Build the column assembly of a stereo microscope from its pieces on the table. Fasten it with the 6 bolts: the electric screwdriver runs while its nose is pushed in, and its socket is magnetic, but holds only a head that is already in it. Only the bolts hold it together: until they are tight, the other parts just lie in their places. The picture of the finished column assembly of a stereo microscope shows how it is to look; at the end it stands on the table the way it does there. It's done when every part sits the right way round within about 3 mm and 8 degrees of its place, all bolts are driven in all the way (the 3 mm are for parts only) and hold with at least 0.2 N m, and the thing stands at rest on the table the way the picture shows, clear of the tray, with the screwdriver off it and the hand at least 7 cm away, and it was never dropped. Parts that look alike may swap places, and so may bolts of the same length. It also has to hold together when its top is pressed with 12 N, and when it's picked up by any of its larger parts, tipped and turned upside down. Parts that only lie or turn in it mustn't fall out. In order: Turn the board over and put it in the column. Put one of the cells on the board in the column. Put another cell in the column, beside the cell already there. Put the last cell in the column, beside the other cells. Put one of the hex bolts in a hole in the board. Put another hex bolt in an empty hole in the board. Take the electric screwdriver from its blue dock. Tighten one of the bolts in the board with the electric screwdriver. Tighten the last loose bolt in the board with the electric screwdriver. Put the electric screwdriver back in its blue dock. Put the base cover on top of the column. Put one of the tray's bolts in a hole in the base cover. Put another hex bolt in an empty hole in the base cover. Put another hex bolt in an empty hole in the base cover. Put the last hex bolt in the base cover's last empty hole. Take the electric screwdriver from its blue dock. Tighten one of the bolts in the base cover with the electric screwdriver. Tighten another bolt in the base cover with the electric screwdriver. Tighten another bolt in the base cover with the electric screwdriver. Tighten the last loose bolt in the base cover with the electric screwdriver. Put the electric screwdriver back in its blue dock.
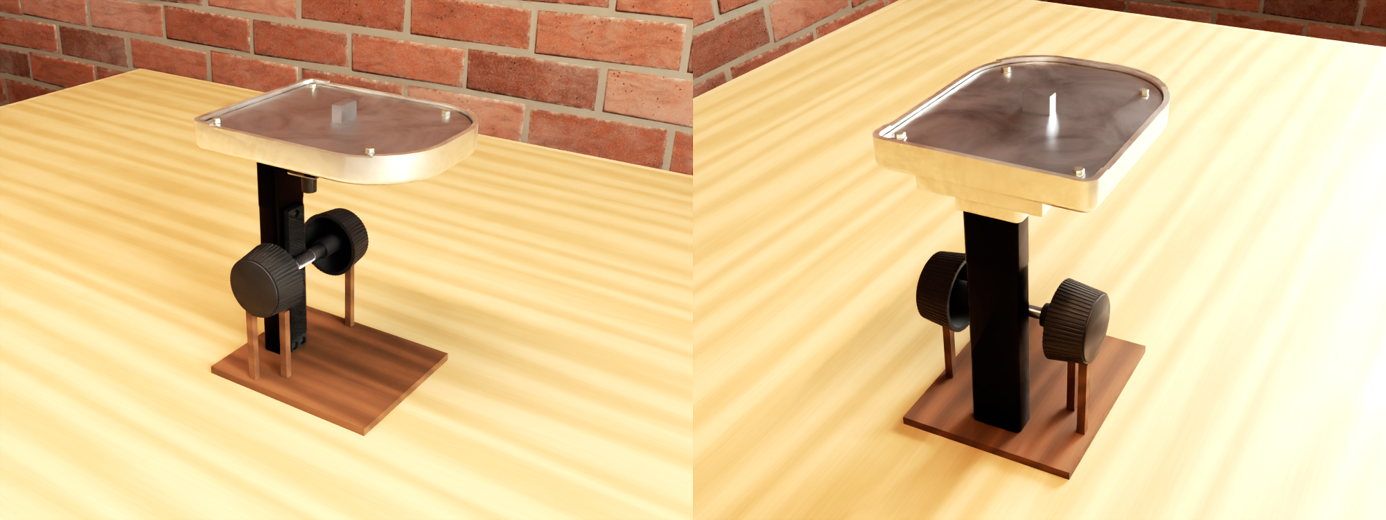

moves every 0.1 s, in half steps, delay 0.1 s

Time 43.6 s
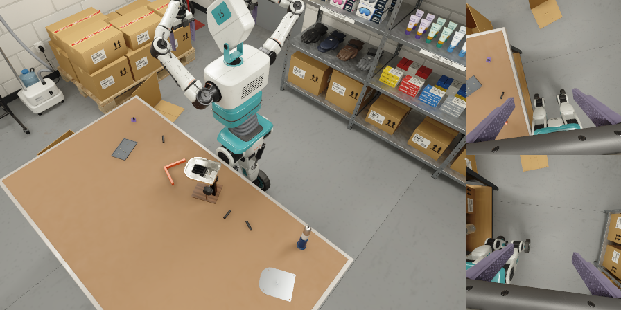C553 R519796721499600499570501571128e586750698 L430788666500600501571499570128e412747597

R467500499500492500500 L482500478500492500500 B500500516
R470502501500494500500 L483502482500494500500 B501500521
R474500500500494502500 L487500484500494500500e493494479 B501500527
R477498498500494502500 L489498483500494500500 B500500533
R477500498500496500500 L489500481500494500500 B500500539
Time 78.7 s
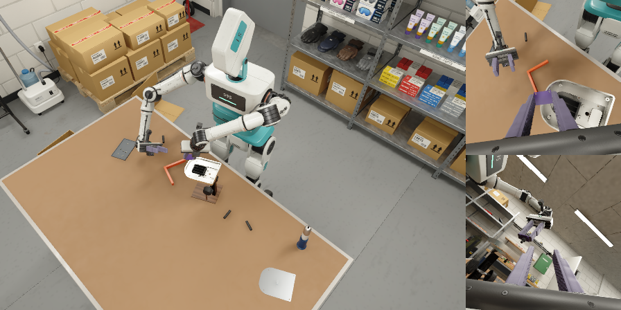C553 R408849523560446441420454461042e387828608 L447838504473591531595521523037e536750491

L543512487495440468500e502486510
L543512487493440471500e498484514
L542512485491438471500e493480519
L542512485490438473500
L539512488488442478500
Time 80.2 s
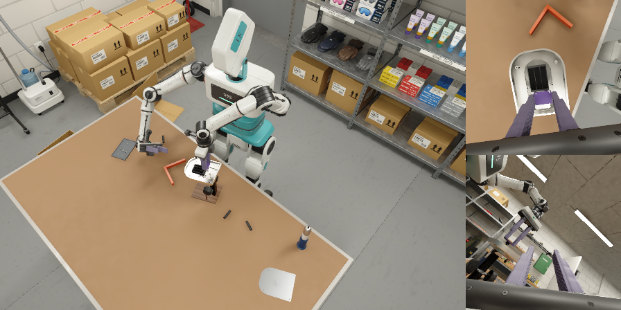C553 R408849523560446441420454461042e387828608 L467847498499600501532500595037e530739504

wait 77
L502502500
L504506497500500502500
L505512495501502504500
L507518493501502506500
L509522491501502506500
L509522491501502506500
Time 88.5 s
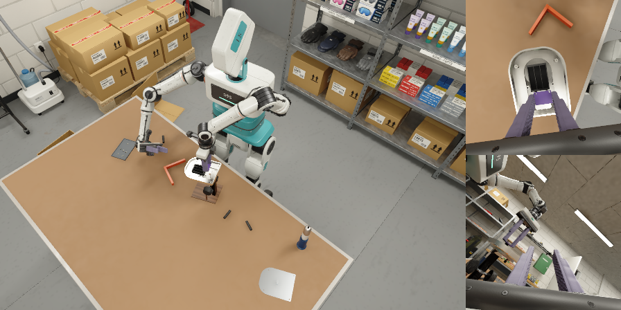C553 R408849523560446441420454461042e387828608 L468850497496600501533500595037e532740502

L507520493501502506500
L505516493501502504500
L503512495501502504500
hold
L502502500500500500500
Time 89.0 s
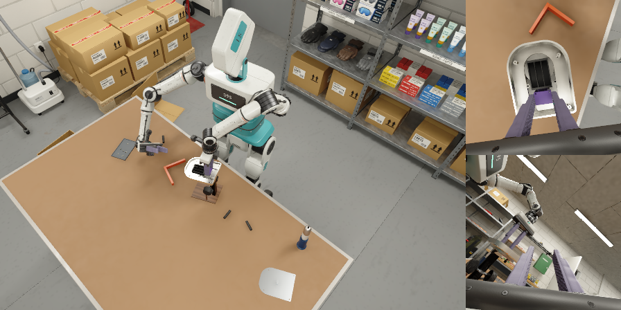C553 R408849523560446441420454461042e387828608 L469854495492600502534501594037e534741500

L500502498
hold
L500502500
hold
L500502502
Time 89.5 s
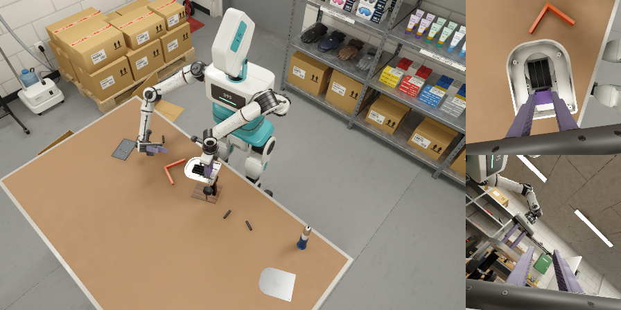C553 R408849523560446441420454461042e387828608 L469855495492600502534500594037e534741500

L498502500
L498502500
L500502500
hold
hold
hold
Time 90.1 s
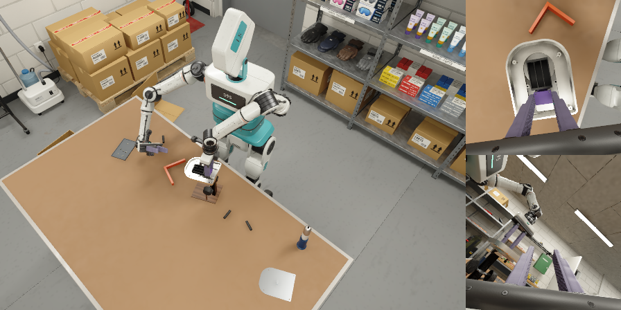C553 R408849523560446441420454461042e387828608 L469855495492600502534501594037e533742500

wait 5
L502502500
hold
L500504500
L502506500
L502508500
L502508500
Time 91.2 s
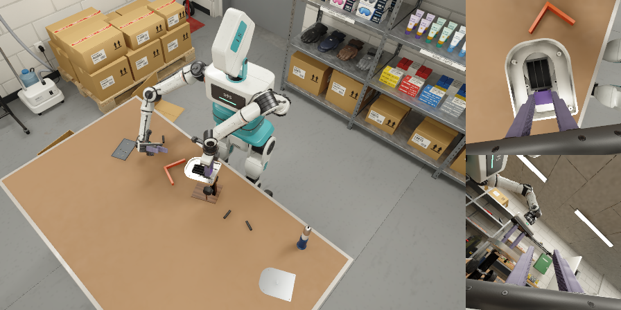C553 R408849523560446441420454461042e387828608 L469856495492600502534501594037e533742499

L500506500
L500504500
hold
L500504500
hold
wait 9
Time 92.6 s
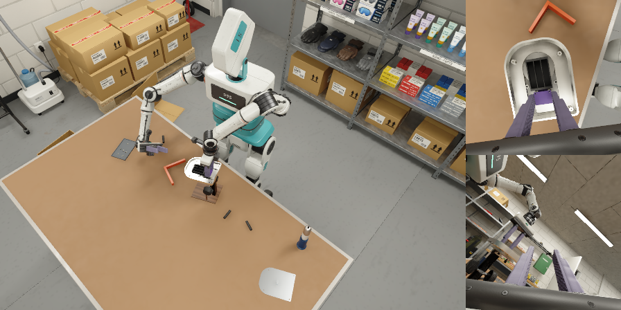C553 R408849523560446441420454461042e387828608 L469857495492600502534501594037e532742499

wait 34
L500504500500500500514
L500504500500500500509
hold
hold
hold
hold
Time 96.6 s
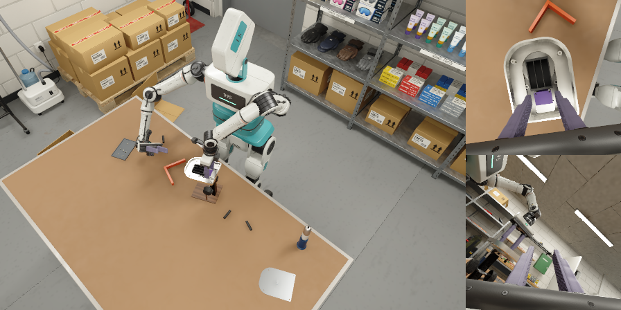C553 R408849523560446441420454461042e387828608 L469858495492600502534501594047e532742499

hold
L500494500
L500488500
L500480500
L502472498500500500536
L506464489
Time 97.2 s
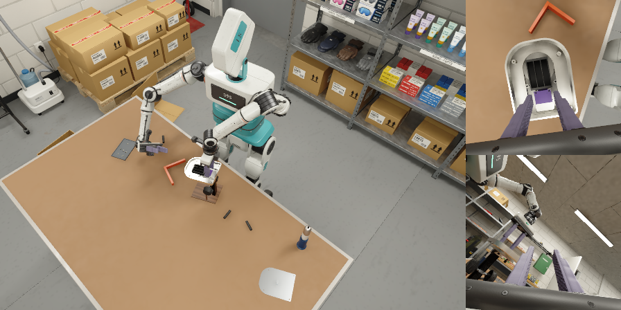C553 R408849523560446441420454461042e387828608 L470854495492600502534501594046e534741500

L515462479500502498500
L527466465500506498500
L535470450500508498500e551510476
L543480437500508498500e564530455
L548492430499510496500e566548445
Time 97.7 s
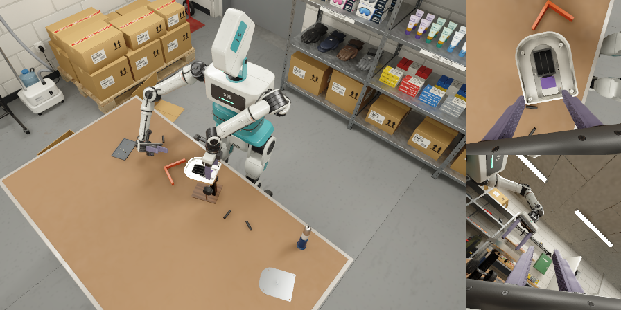C553 R408849523560446441420454461042e387828608 L476845485493600502539501592082e547742495

L545514436499510496500e554556447
L536536446499510496500e539562453
L527560455497510496500e527570455
L523580464497510496500e521582456
Re499496494 L519590469498512498500e514586459
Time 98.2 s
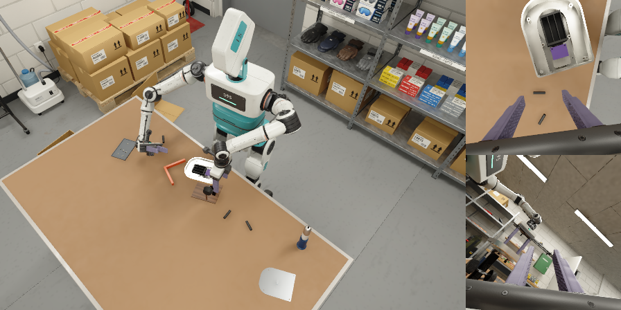C553 R408849523560446441420454461042e387828608 L486854470496600502547500588082e557761481

L518592471500512498500e509582468
L516592471500510498500e502574475
L515592469498508498500
L516588473498508498500e500566486
L515584479498508498500
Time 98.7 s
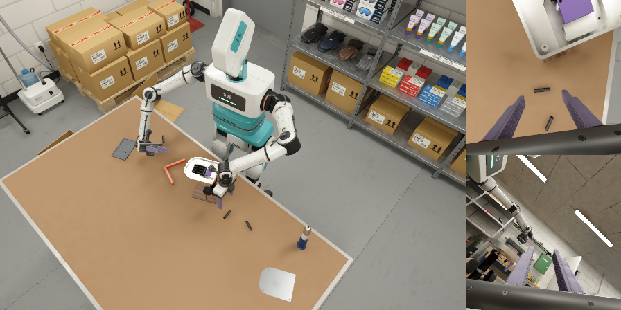C553 R408849523560446441420454461042e387828607 L490877463499600502555499583082e558777475

L512572486
L505556493498504500500
L502538498
L500524500500500500500
L502512498
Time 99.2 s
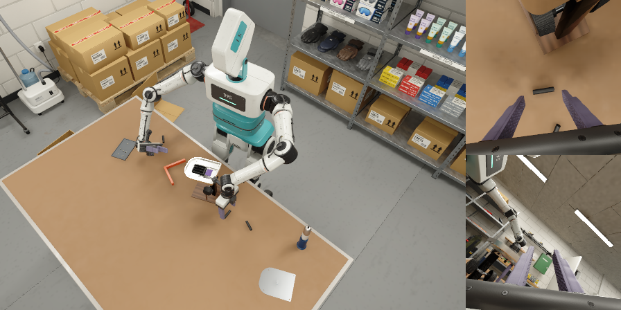C553 R408849523560446441420454461042e387828608 L493895459500600501559499581082e556790474

hold
L500500500
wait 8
L500500500500500500486
L500502500
L500506502
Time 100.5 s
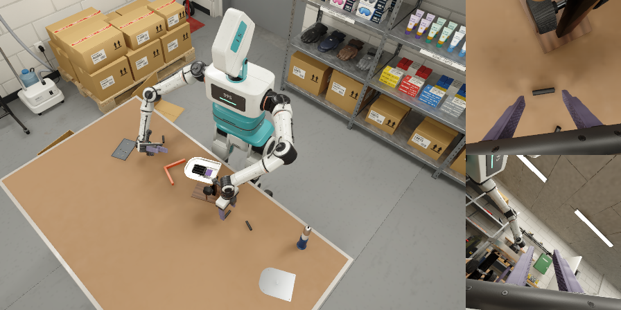C553 R408849523560446441420454461042e387828608 L493896459500600501559499581082e556790474

L498512502
L497518505500498500500
L499520504
L498518502
L498514500
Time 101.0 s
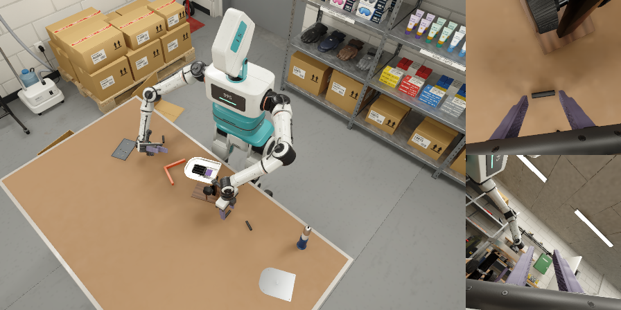C553 R408849523560446441420454461042e387828608 L493900460500600501558499581068e554792473

L500512500
L502508500
L500504500
L500502500
hold
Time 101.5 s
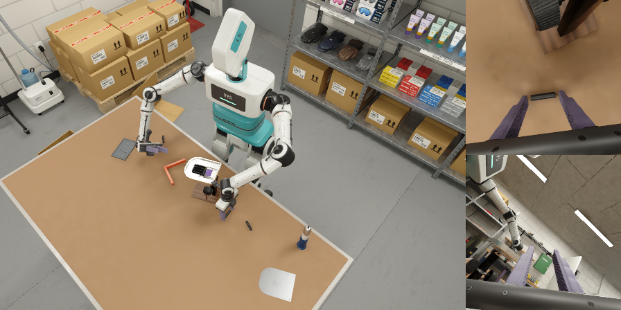C553 R408849523560446441420454461042e387828608 L492903460500600501558499581068e554794473

hold
L500500500500500500460
L500500500500500500460
L500500500500500500460
hold
L500500500500500500460
L500500500500500500490
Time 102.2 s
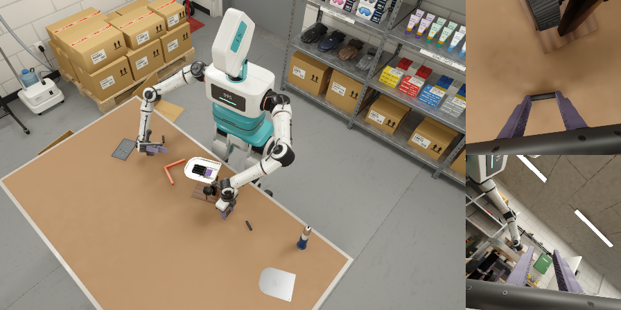C553 R408849523560446441420454461042e387828608 L492903460500600501558499581053e554794473

L500500500500500500490
L500500500500500500490
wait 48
L500498500
L500492500
L498484502
L498470502500502500500
L498456502500506500500
L495438507500512500500
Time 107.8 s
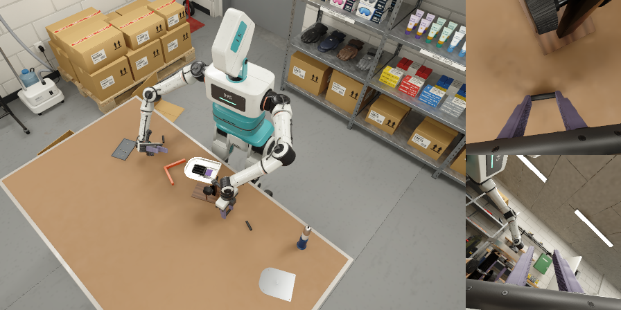C553 R408849523560446441420454461042e387828608 L492898460500600501559500581053e555790474

L492424511500520500500
L488410516502528500500
L487404518502534498500
L487402518500536498500
L486404516500538500500
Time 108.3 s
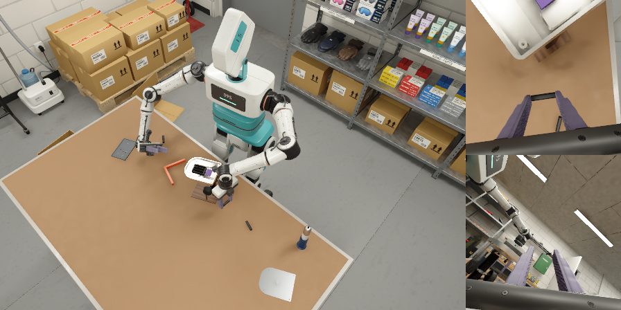C553 R408849523560446441420454461042e387828608 L489875464500600501577500564053e559779475

L484404515502538500500e500456510
L482404515502536500500
L479406520500536500500
L478414526500538498500
L471428535500538498500
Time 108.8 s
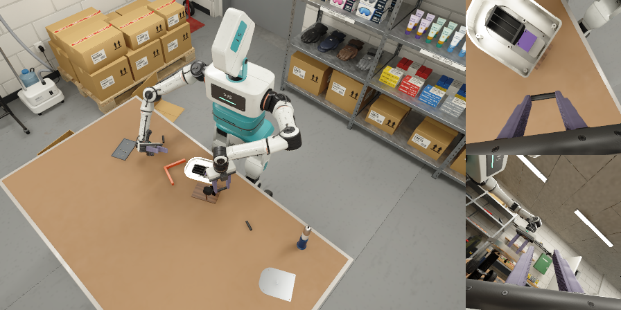C553 R408849523560446441420454461042e387828607 L485848469500600501594500533053e558768478

L460446543500538500500
L448470555502538500500
L439486562502538500500
L434502567500536500500
L436514569500536502500e433498515
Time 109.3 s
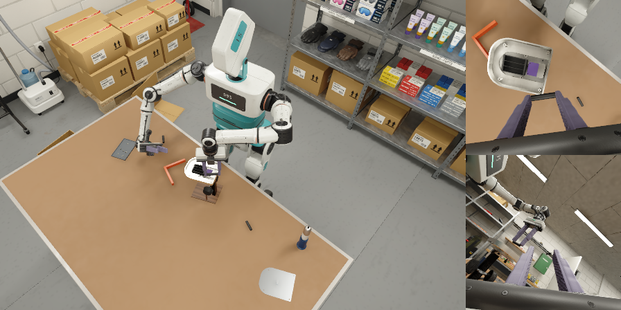C553 R408849523560446441420454461042e387828607 L472838483501600501600499497053e544765481

L441526564500534502500
L450532555500530502500
L462534540500522502500
L474534526500516502500
L486526512
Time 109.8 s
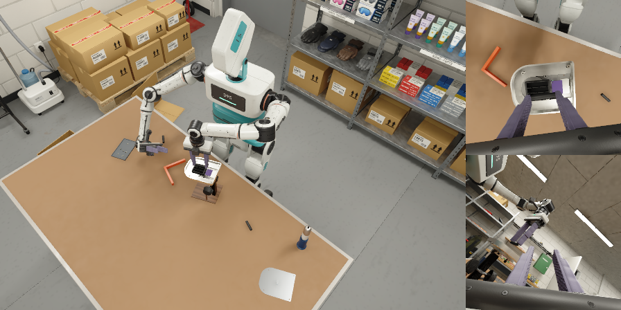C553 R408849523560446441420454461042e387828608 L459845497501600500596499472053e532767483

L494516503500502500500
L498508498
hold
L500500500
hold
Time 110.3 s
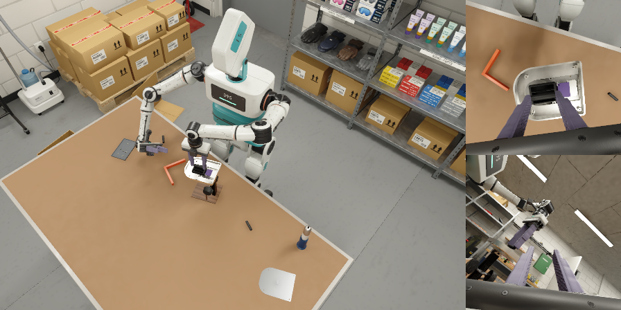C553 R408849523560446441420454461042e387828608 L457849499501600500595499468053e529769483

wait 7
L500502500
L500504500
L500508500
L500512500
L500514500
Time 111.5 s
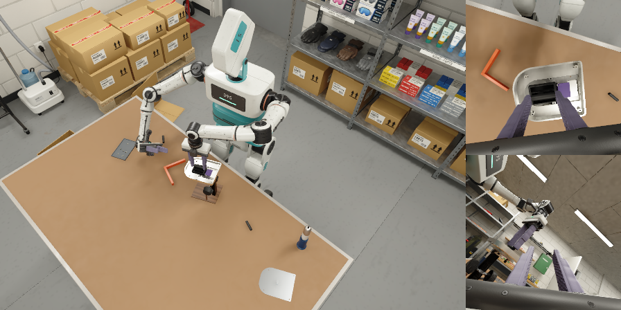C553 R408849523560446441420454461042e387828608 L457850499501600500595499468053e529769483

L500512500
L500510500
L500508500
L500506500
L500504498
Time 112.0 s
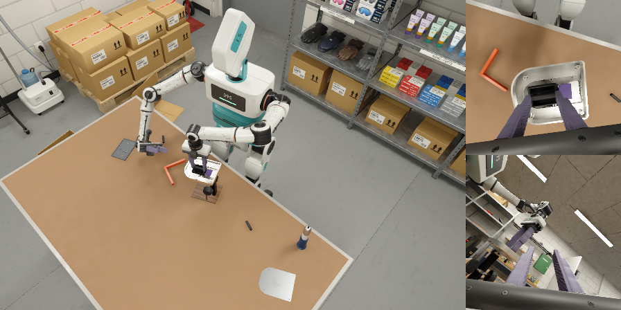C553 R408849523560446441420454461042e387828608 L457853499501600500595499468053e529771483

L498504498
hold
hold
L500502502
L500502502
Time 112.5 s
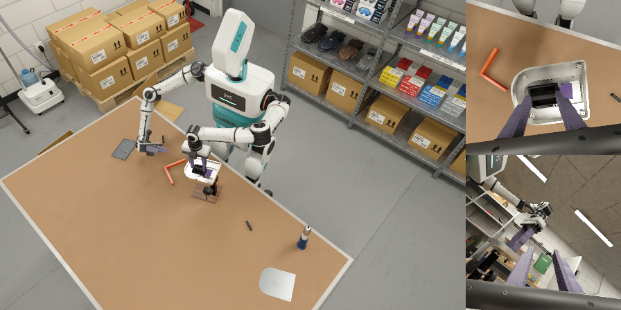C553 R408849523560446441420454461042e387828608 L457854499501600500595499468053e528771483

L500504500
hold
L500504500
hold
hold
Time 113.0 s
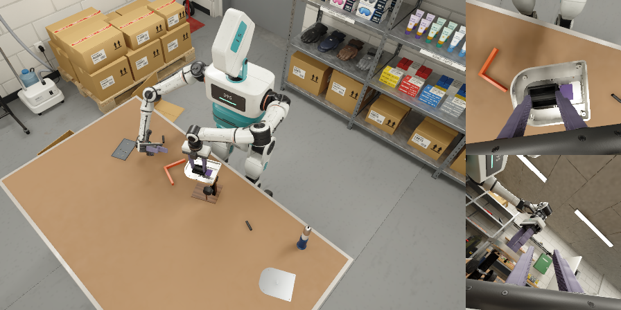C553 R408849523560446441420454461042e387828608 L457855499501600500595499468053e528771483

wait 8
L500502500
hold
L500502500
L500502500500500500514
L500502500500500500509
hold
hold
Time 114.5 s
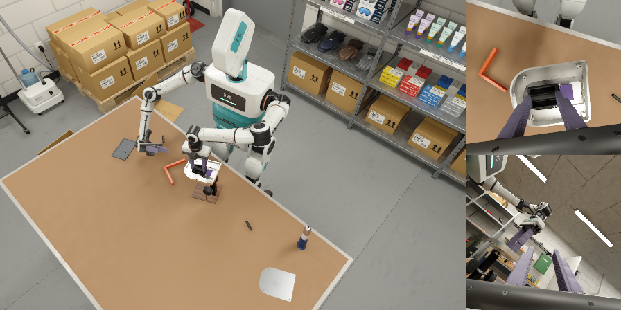C553 R408849523560446441420454461042e387828608 L457855499501600500595499468054e528772483

hold
hold
hold
L500496500
L500488500
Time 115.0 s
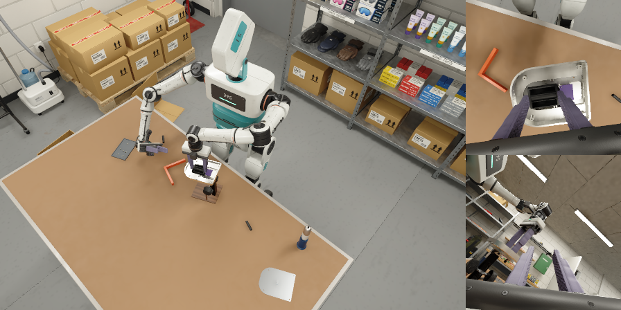C553 R408849523560446441420454461042e387828608 L457855499501600500595499468062e528772483

L502478498500502500500
L507472493500502500520
L520470483500506500500
L532472475500510500500
L550482460500516500500
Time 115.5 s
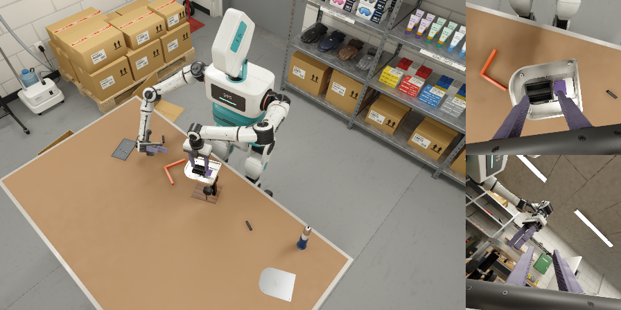C553 R408849523560446441420454461042e387828608 L461848495501600500593499464062e534769482

L564494443500520500500
L571500434500520500500
L574500432500522498500
L576498433500524498500e575506490
L576498433500522500500
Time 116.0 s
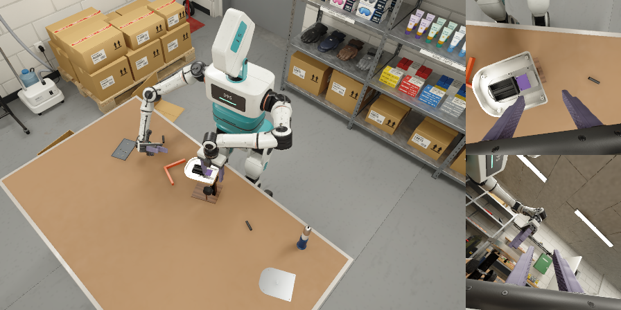C553 R408849523560446441420454461042e387828607 L480847478501600500584499446082e555771477

L575506435500522500500
L574520442500522498500
L567534447500522498500
L559546450500522498500
L555560453500522498500
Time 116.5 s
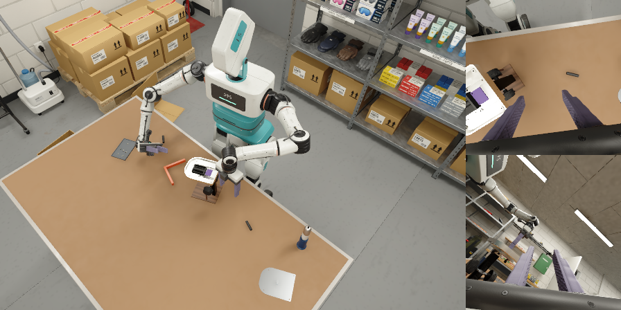C553 R408849523560446441420454461042e387828607 L499853462501600500571500429082e572777477

L554572455500524500500
L552578457500524500500e533532503
L550580458498522500500
L548578456498522500500
L548576458500522500500
